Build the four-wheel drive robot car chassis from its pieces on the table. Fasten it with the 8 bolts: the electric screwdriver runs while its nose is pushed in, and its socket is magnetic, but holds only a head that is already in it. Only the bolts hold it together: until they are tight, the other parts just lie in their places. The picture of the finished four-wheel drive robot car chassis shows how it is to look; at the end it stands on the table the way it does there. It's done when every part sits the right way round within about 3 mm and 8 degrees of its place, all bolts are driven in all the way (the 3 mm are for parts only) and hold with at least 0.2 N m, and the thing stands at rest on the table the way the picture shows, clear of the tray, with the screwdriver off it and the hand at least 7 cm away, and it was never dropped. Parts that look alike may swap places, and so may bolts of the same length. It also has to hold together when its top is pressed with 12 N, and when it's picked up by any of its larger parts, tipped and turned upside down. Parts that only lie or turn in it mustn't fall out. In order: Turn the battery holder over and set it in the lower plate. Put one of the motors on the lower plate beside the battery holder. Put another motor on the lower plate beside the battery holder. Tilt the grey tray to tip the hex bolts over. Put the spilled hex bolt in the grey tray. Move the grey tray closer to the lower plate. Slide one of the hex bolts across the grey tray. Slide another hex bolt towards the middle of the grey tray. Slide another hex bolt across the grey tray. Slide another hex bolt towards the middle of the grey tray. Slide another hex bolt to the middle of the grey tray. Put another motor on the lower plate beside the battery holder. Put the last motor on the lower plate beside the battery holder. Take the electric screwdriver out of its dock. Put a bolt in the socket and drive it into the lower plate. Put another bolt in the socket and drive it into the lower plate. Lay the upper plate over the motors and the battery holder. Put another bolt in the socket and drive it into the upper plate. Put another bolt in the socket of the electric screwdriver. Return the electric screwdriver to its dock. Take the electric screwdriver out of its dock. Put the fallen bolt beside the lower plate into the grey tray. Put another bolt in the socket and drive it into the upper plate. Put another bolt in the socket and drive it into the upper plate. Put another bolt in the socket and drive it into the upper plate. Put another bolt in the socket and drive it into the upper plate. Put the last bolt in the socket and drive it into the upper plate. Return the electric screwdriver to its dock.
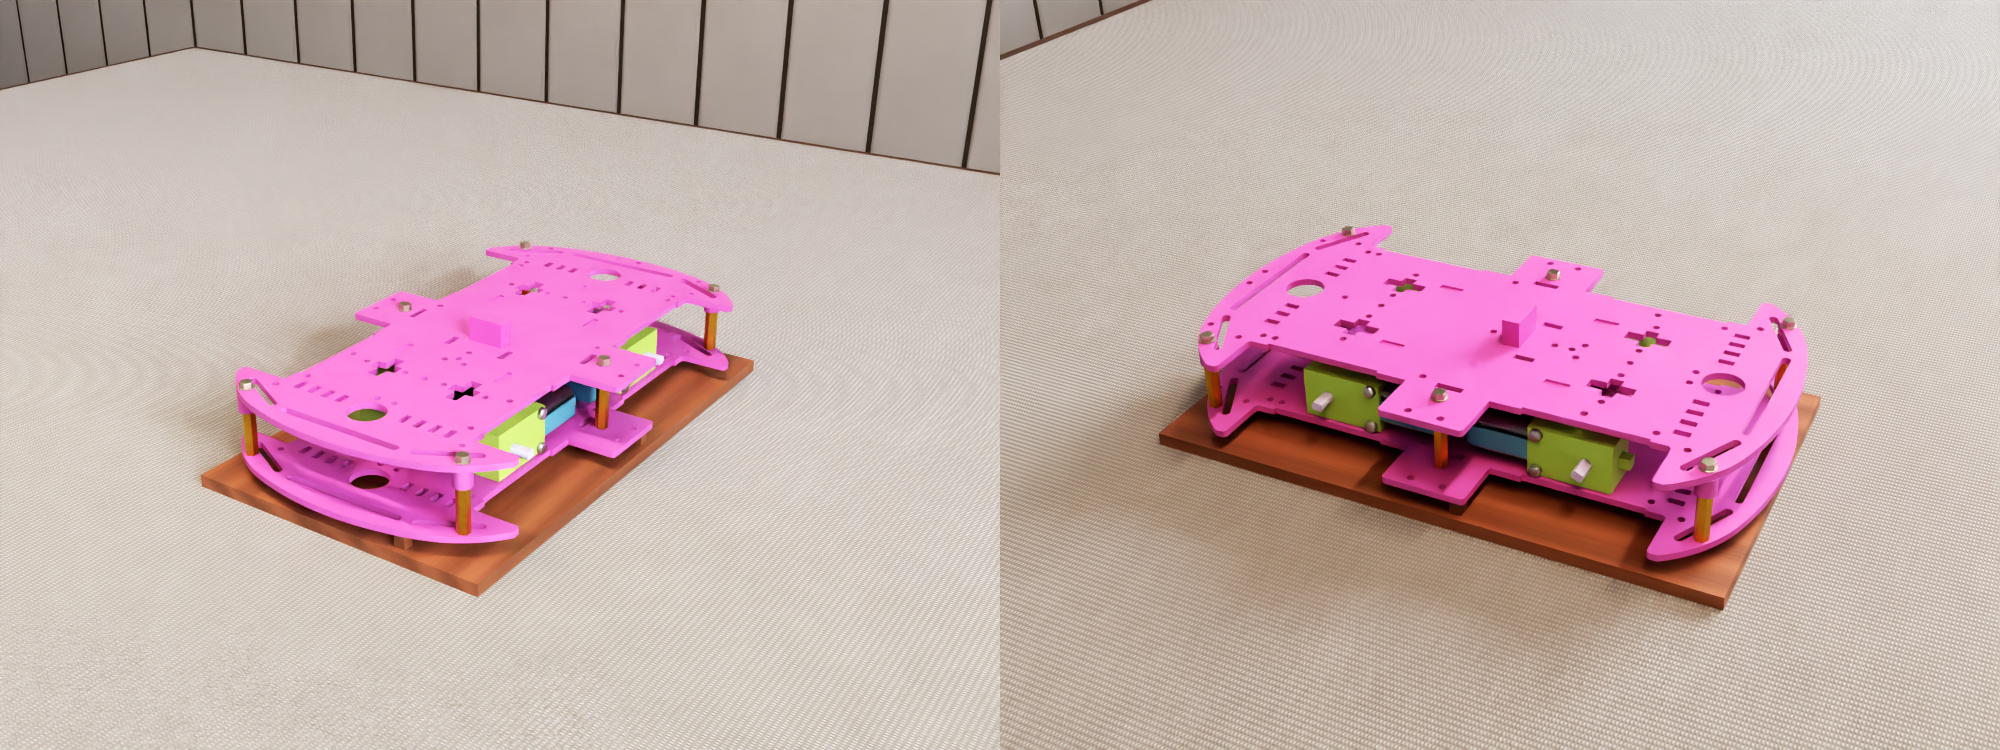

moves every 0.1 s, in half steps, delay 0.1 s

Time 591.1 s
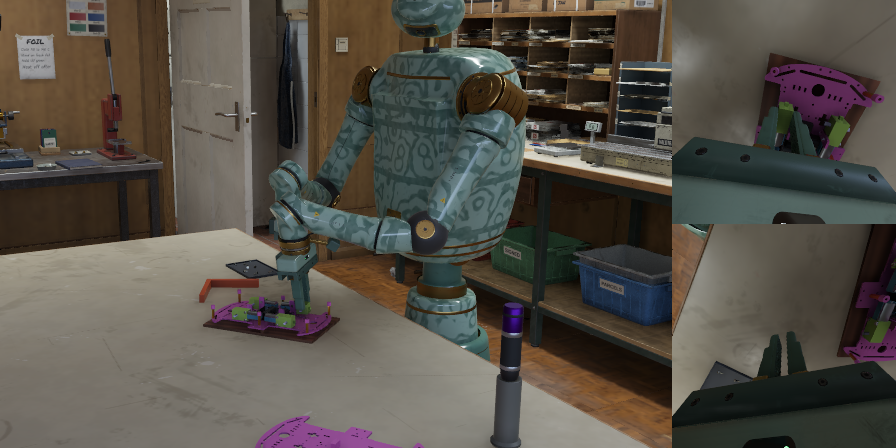C513 R475639729499600501486501401010e495606794 L483647682512599510463514408018e549600662

L496500499
hold
hold
L496500499
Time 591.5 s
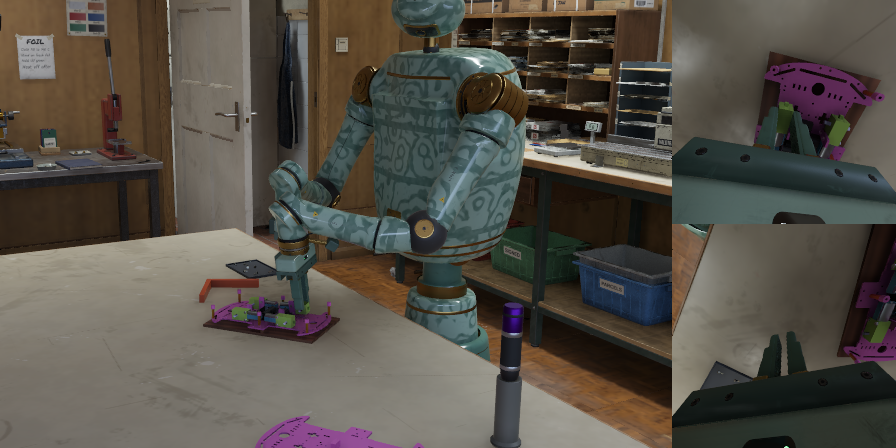C513 R475639729499600501486501401010e494606794 L483647682512599511463514408018e548600662

L496500501
L498500500496498503500
L498502502493498507500
L498504500492500511500
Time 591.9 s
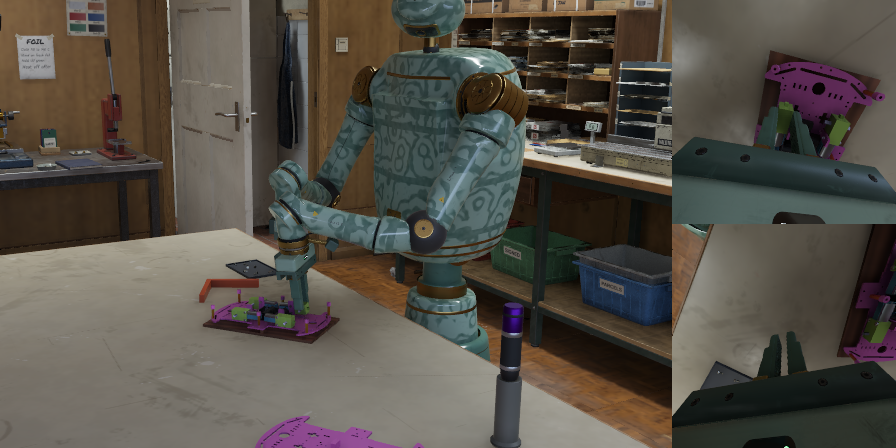C513 R475639729499600501486501401010e494606794 L482648682509599507463510408018e549601662

L500502500490500512500
L502502502490500512500
L502502502492500511500
L502500502
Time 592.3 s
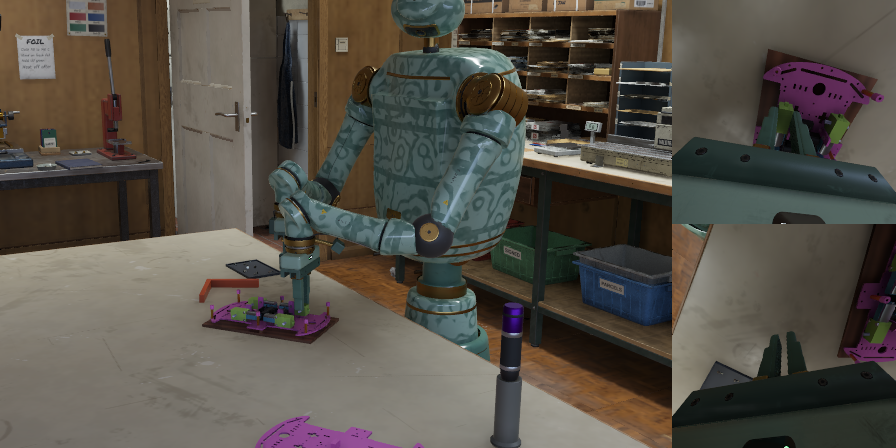C513 R475639729499600501486501401010e494606794 L482648683501600500462501407018e553603662

L504500501
L504500501500500500500
hold
L502502502
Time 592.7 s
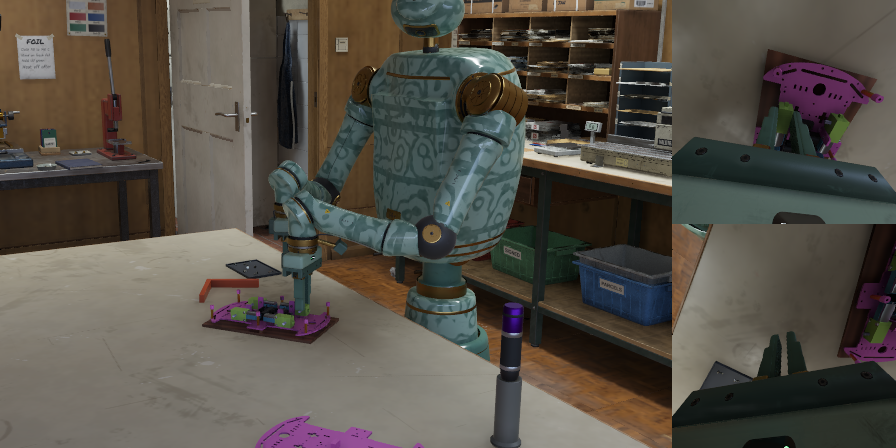C513 R475639729499600501486501401010e494606794 L483648683500600500462500407018e553603662

hold
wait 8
L502500502500500500514
L502500502500500500510
hold
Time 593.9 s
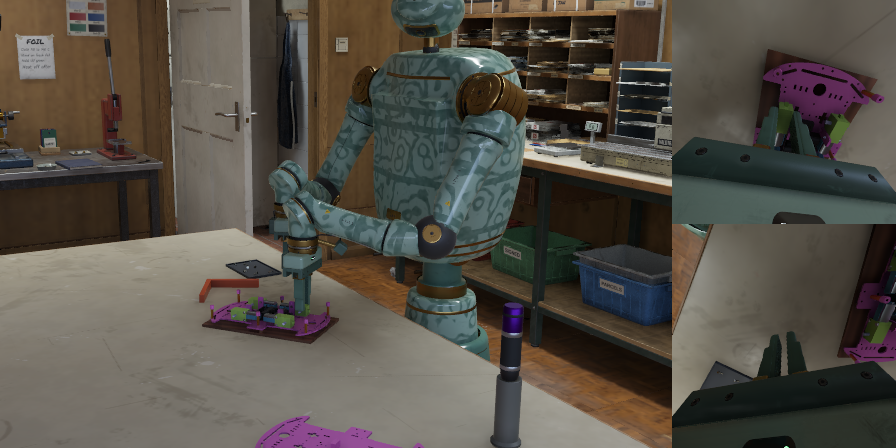C513 R475639729499600501486501401010e494606794 L483649683500600499462500407028e553603662

L500498500
L500496500
L500484500
L500468500e495500507
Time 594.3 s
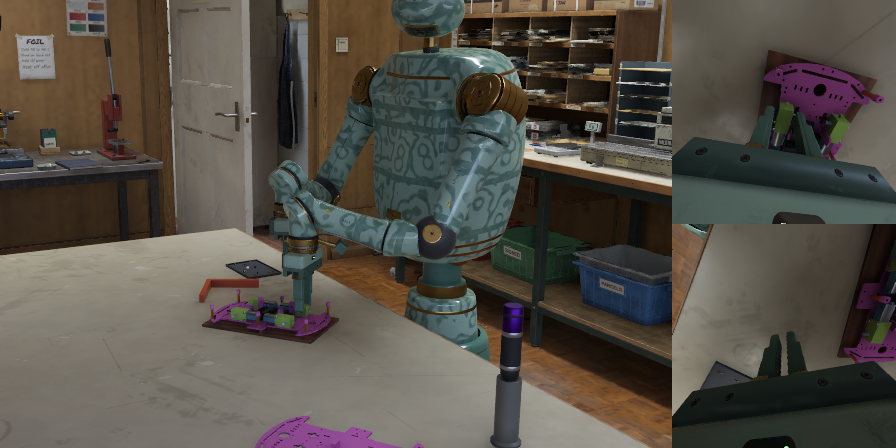C513 R475639729499600501486501401010e494606794 L483647683500600500463500407028e553603662

L498454500
L498446502
L500448500e482486487
L500456500e482480472
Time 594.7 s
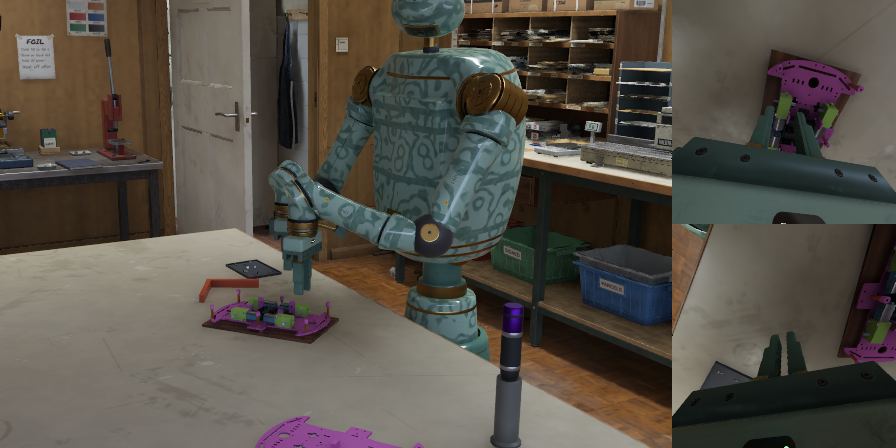C513 R475639729499600501486501401010e494606794 L483636683500600500463500407028e551601661

L500476500
L500492500
hold
hold
hold
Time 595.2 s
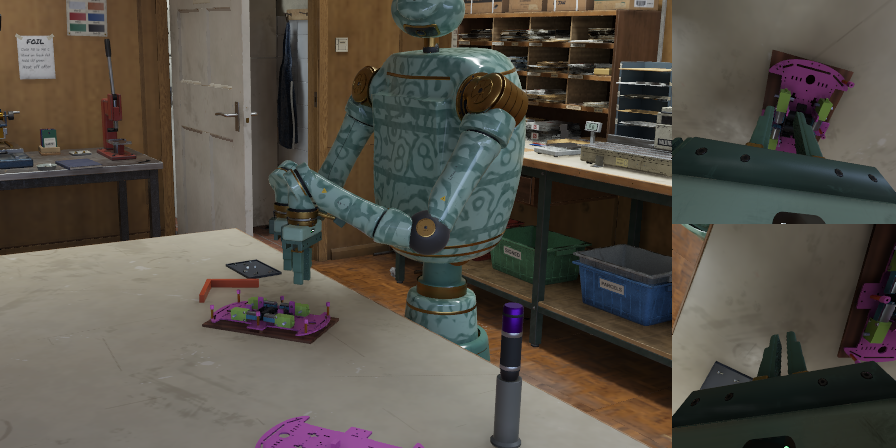C513 R475639729499600501486501401010e494606794 L483633683500600500462500407028e549600659

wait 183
L503498495500496500503
L515496479498478502500e510490462
L528494461497458505505e522482434
L535494448497444505500
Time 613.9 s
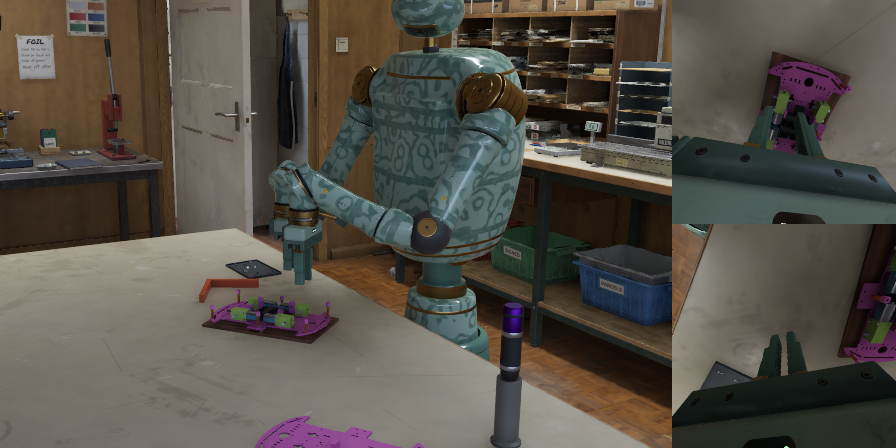C513 R475639729499600501486501401010e495606794 L486633678499600498478498402036e552598651

L538492446497438505505
L538490446495438507500
L538490444495440507504
L540490443495438505500
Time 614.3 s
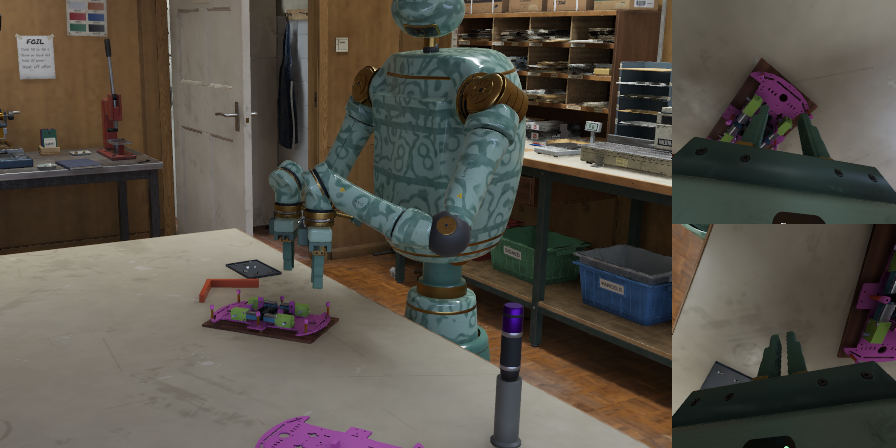C513 R475639729499600501486501401010e495606794 L493631667496600494520495402046e561596641

L540490443495438505505
L540492443495440507500
L540492443495440507500
L540492443497438507500
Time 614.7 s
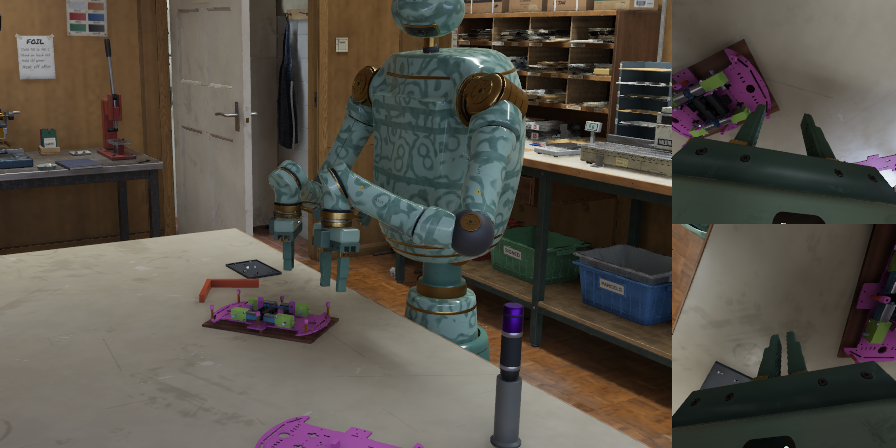C513 R475639729499600501486501401010e495606794 L502629654495599489563494422050e571592632

L538492444498438510500
L540492445496440513500e553488478
L540492445496440513505
L540492445496440513500
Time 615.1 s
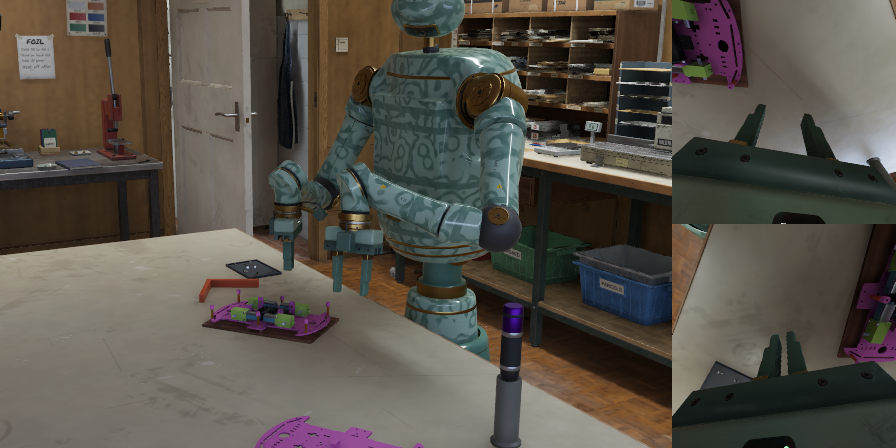C513 R475639729499600501486501401010e494606794 L511627641493598483592500460050e583589626

L540492443496440513500
L538492446496442515497e551482488
L538490446496442515500
L538490444496440515500
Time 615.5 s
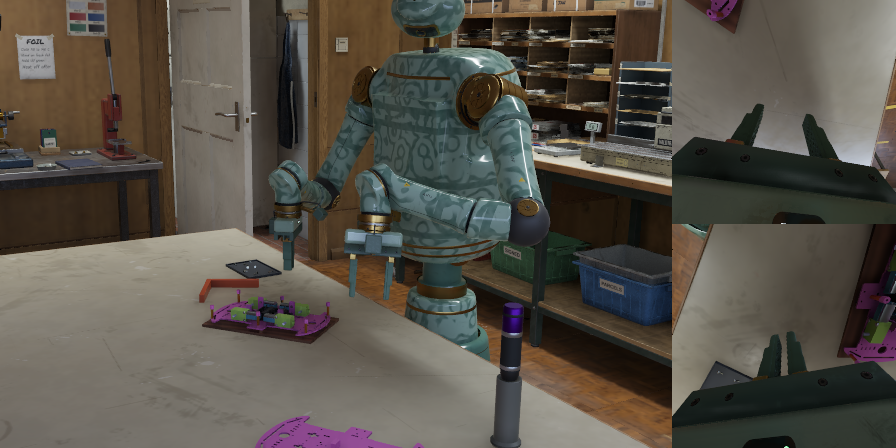C513 R475639729499600501486501401010e494606794 L522625627491597476599512512052e595584623

L538490444498440514500
L540490443498440516500e549474490
L540490445497442519500
L540490447497442521500
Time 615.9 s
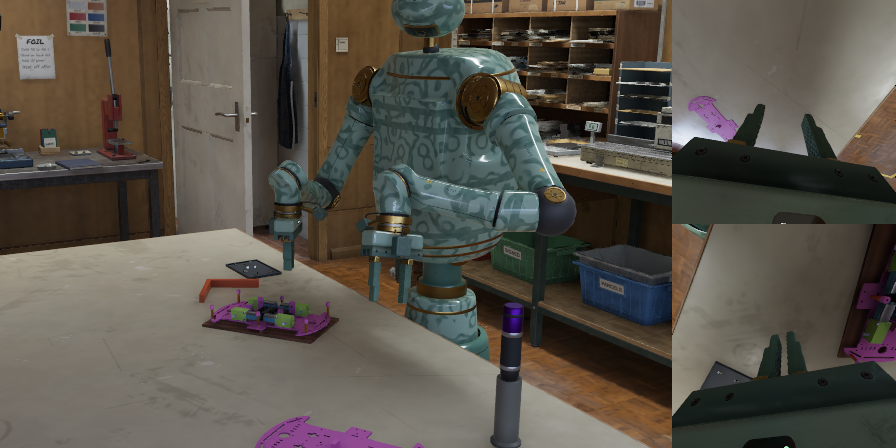C513 R475639729499600501486501401010e494606794 L531623614491595471580525554052e606578620

L540490447499442520500
L538492446499444520500e546466499
L538492444497444523500
L538492446497442523500
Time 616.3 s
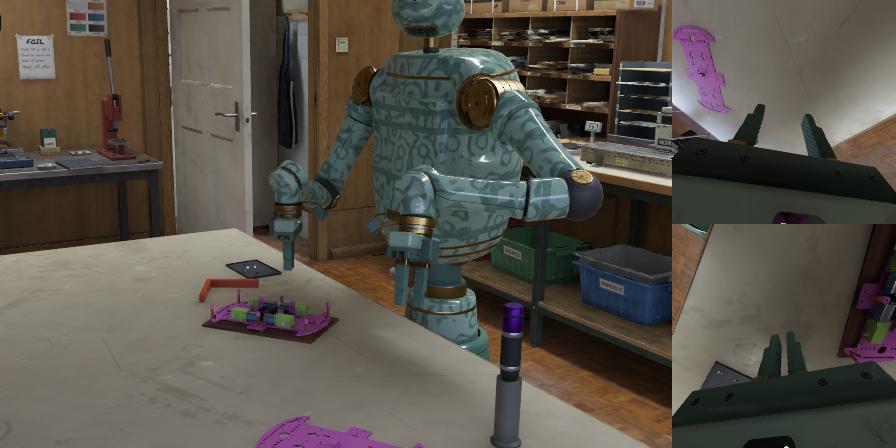C513 R475639729499600501486501401010e494606794 L540621603489593465544536582052e617569620

L538490446497444523500e535474505
L538490446497444523500
L540492445499442522500
L539492448500444524500e528512524
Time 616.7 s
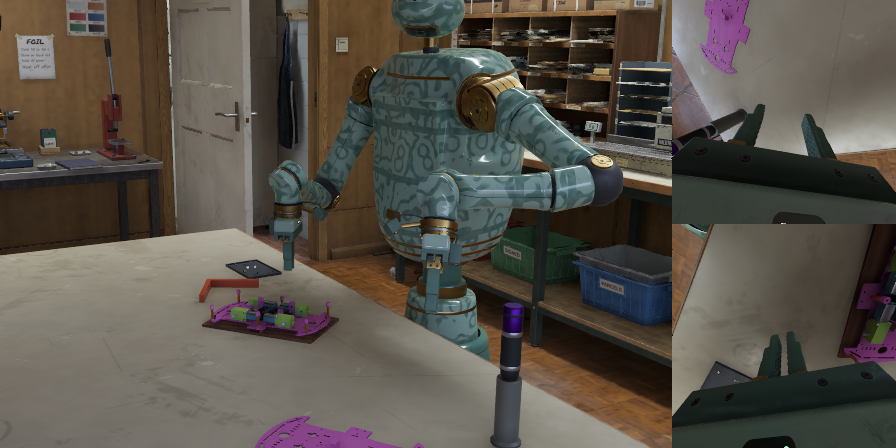C513 R475639729499600501486501401010e494606794 L549620591489591460497540591052e624565621

L539492450498444525500
L540490447498444527500
L540490445500446528500
L540490445498446529500
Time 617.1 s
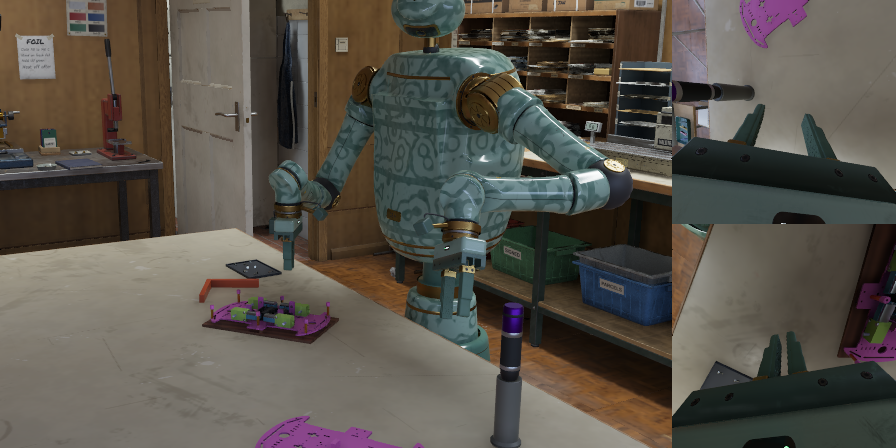C513 R475639729499600501486501401010e494606794 L556618581489589455456536582052e630571628

L538490446498446529500
L538492446499446531500
L538490446499446531500
L538490446498448529500
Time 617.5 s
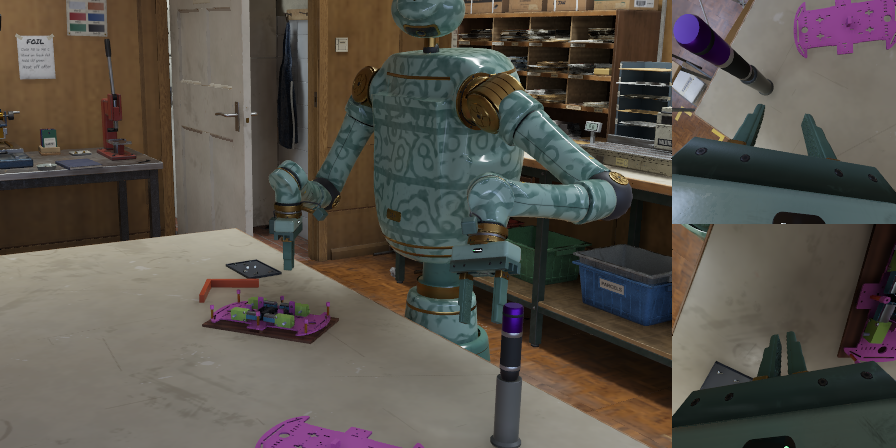C513 R475639729499600501486501401010e494606794 L564617569488586451420521556052e631577634

L536490446498448529500
L532490455500456524500
L523492466498468516500
L512496484499484508500
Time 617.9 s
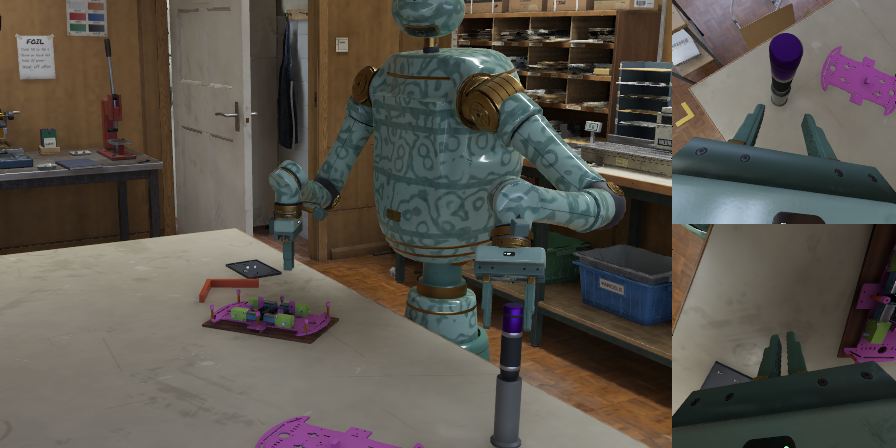C513 R475639729499600501486501401010e494606794 L571615558490584447403503523052e628581635

L504498497
hold
hold
hold
hold
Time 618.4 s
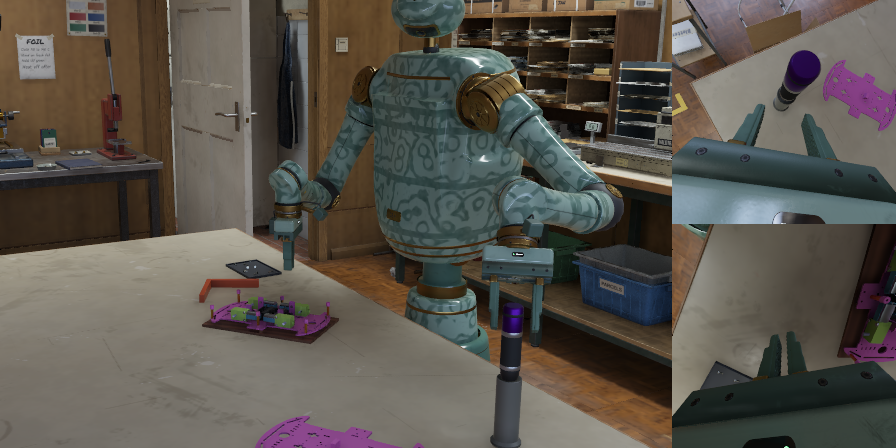C513 R475639729499600501486501401010e494606794 L572614557490584446402501519052e628581635

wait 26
L499502492
L494508477
L491512469
L491512467
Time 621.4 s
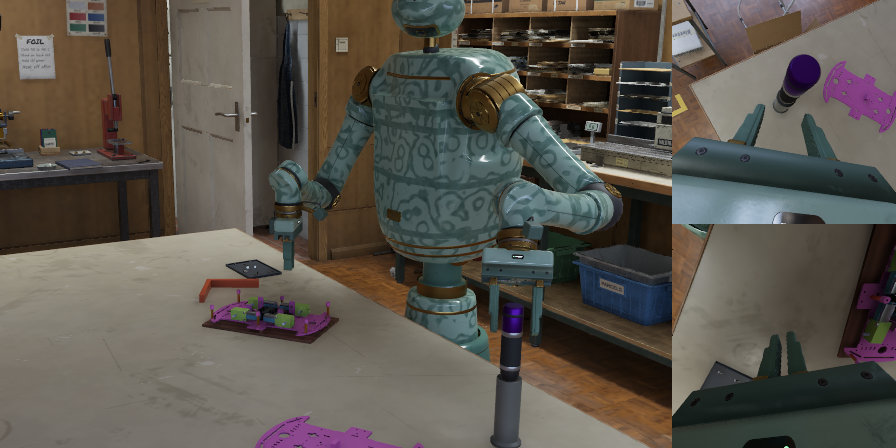C513 R475639729499600501486501401010e494606794 L571616552490584446402501519052e626580632

L491510469
L492510471
L493508471
L494506475
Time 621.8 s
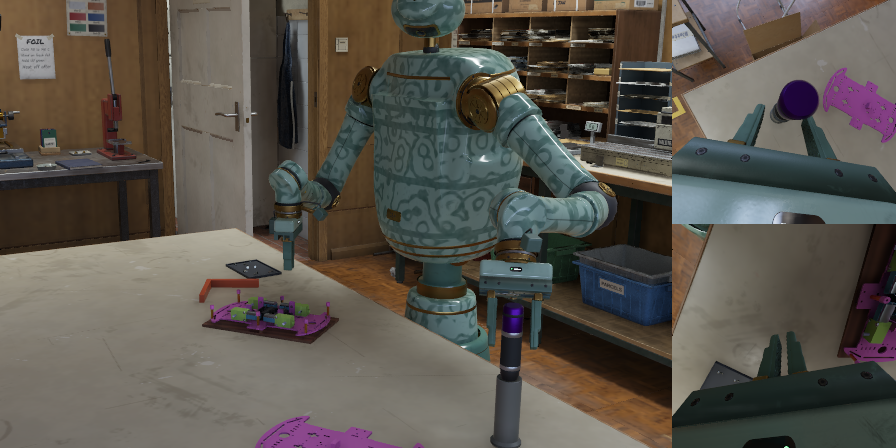C513 R475639729499600501486501401010e494606794 L569619546490584446402501519052e622579628

L495504483
hold
hold
L500498500498500500460
